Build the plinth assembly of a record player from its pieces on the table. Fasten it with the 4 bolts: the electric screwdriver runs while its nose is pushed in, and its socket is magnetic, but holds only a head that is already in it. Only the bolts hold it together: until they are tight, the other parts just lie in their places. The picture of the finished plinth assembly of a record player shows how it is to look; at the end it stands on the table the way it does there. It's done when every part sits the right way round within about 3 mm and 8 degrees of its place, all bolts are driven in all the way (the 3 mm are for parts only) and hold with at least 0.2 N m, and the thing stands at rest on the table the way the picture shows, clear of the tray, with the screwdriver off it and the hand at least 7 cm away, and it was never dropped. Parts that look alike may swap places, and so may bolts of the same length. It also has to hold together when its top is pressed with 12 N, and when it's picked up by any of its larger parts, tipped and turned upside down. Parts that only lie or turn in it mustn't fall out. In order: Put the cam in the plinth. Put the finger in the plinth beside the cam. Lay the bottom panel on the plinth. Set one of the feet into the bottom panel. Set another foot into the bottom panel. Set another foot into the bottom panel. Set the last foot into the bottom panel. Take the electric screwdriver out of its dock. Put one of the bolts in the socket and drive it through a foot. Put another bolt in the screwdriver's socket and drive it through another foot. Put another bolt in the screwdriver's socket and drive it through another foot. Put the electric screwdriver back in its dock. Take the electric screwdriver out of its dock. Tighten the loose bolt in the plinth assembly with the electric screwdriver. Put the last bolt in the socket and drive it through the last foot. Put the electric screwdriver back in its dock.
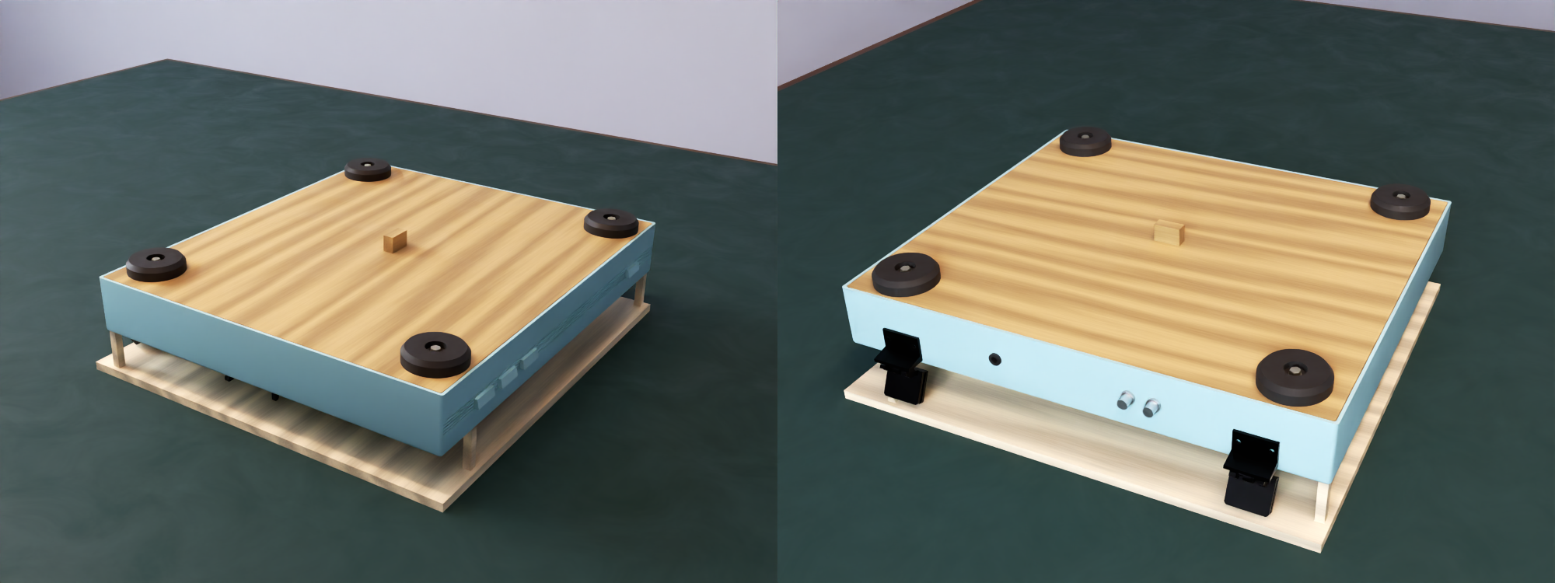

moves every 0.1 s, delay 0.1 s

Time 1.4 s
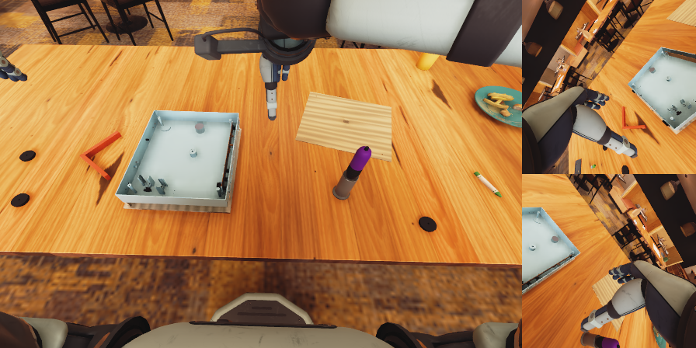C555 R508561328500600500502500600081t513490603i518589604m503589605r489590602e556502254 L407553317500600500497500400081t513510603i518411604m503411605r489410602e454501250 E501556

R501499499 L501499499
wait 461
E499498
E497488
E494477
E494475
hold
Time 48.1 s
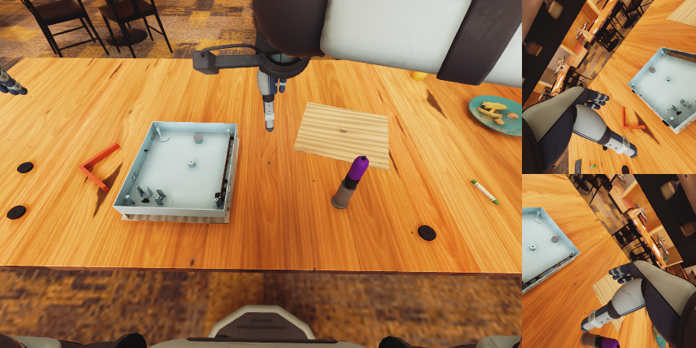C552 R507562328500600500501500600081t513490603i518589604m503589605r489590602e556503254 L405554315500600500499500400081t513510603i518411604m503411605r489410602e453502249 E501553

hold
hold
hold
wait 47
B500503500
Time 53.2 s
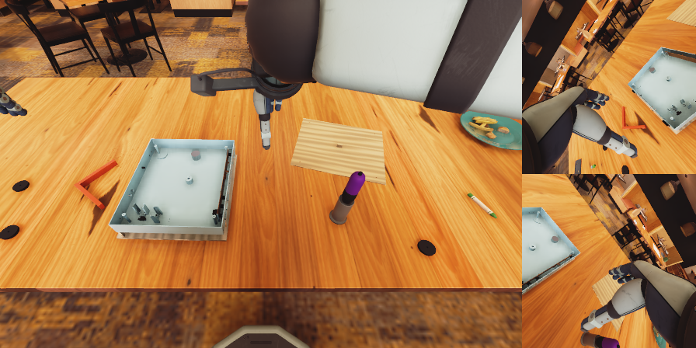C550 R506563327500600500500500600081t513490603i518589604m503589605r489590602e556504254 L405555314500600500500500400081t513510603i518411604m503411605r489410602e453503248 E500550

B500509500
B500516500
B500522500
B500529500
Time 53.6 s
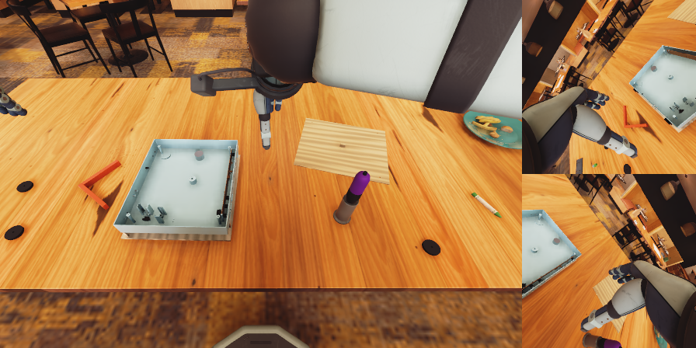C550 R505563327500600500500500600081t513490603i518589604m503589605r489590602e556504254 L404555314500600500500500400081t513510603i518411604m503411605r489410602e453503248 E500550

B500535500
B500541500
B500547500
B499551500
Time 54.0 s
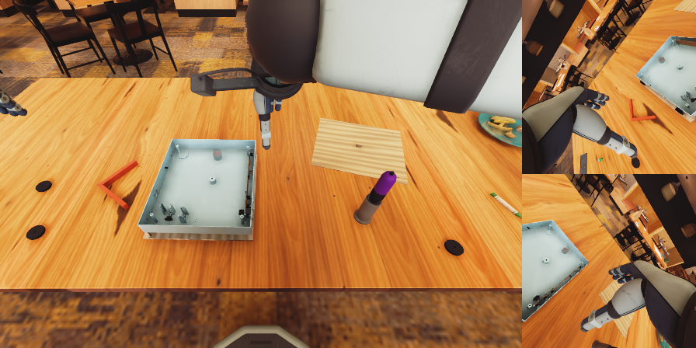C550 R506563327500600500500500600081t513490603i518589604m503589605r489590602e558504254 L404555314500600500500500400081t513510603i518411604m503411605r489410602e455503248 E500550

B499556500
B500559500
B500562500
B500565500
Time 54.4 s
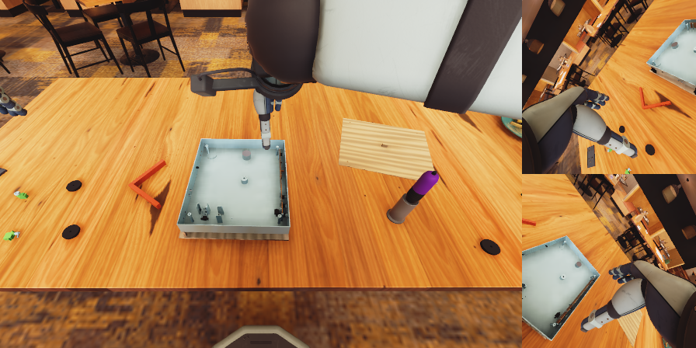C550 R506563327500600500500500600081t513490603i518589604m503589605r489590602e559504254 L404555314500600500500500400081t513510603i518411604m503411605r489410602e456503248 E500550

B500567500
B500568500
B499568501
B499568500
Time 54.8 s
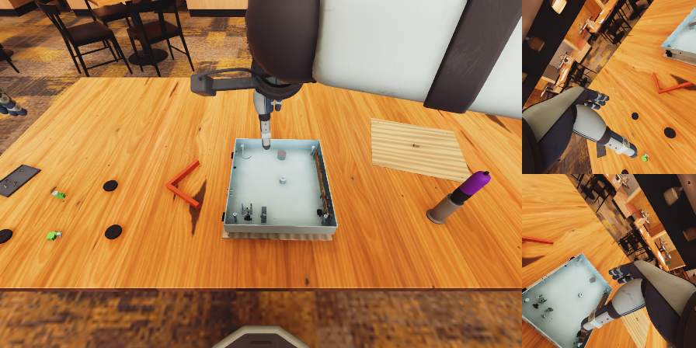C550 R506563327500600500500500600081t513490603i518589604m503589605r489590602e559504254 L405555314500600500500500400081t513510603i518411604m503411605r489410602e457503248 E500550

B499567500
B500565500
R501500499 B500562500
B500559500
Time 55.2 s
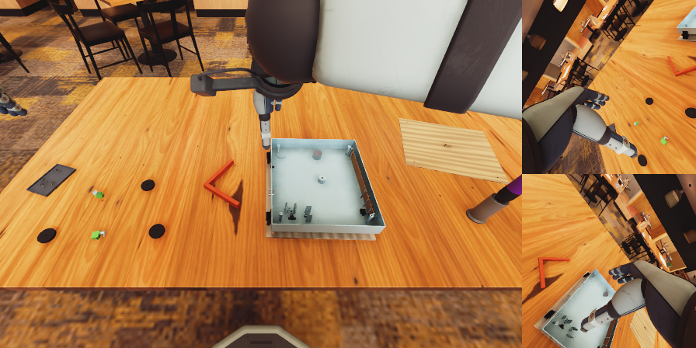C550 R506563327500600500500500600081t513490603i518589604m503589605r489590602e559504254 L405556314501600500500500400081t513510603i518411604m503411605r489410602e457503248 E500550

B500556500
B500552500
B499547500
B499541500
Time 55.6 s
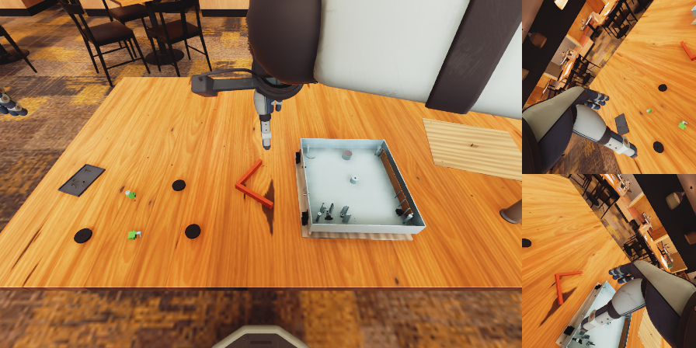C550 R506563327500600500500500600081t513490603i518589604m503589605r489590602e559504254 L405556314500600500500500400081t513510603i518411604m503411605r489410602e456503248 E500550

B500535500
B500530500
B500523500
B500516500
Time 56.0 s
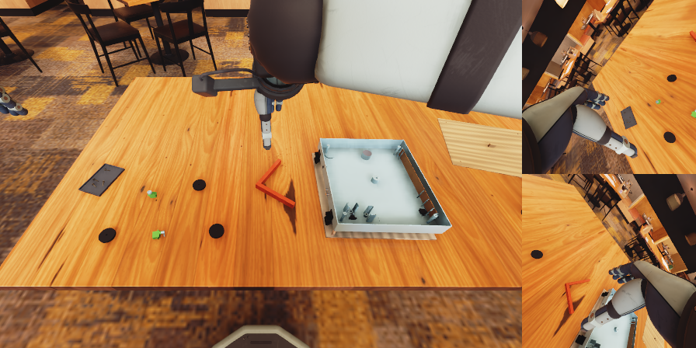C550 R506563327500600500500500600081t513490603i518589604m503589605r489590602e558504254 L405555314500600500500500400081t513510603i518411604m503411605r489410602e455503248 E500550

B500509500
hold
hold
hold
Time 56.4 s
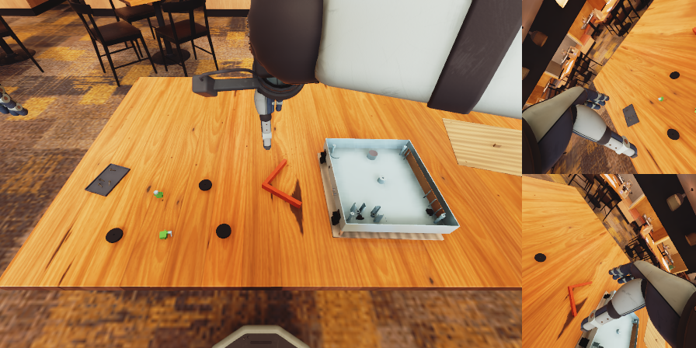C550 R506563327500600500500500600081t513490603i518589604m503589605r489590602e556504254 L405555314500600500500500400081t513510603i518411604m503411605r489410602e454503248 E500550

hold
hold
hold
hold
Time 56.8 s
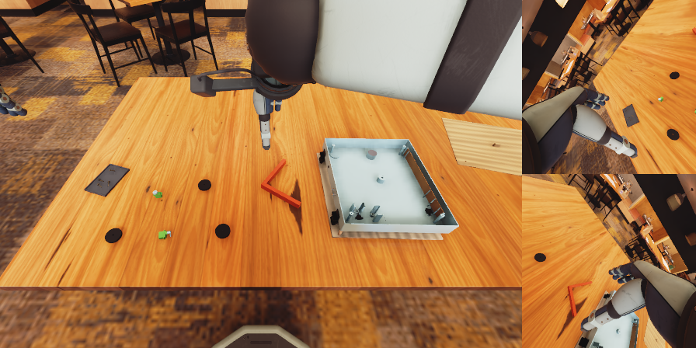C550 R506563327500600500500500600081t513490603i518589604m503589605r489590602e556504254 L405556314500600500500500400081t513510603i518411604m503411605r489410602e453503248 E500550

hold
hold
hold
hold
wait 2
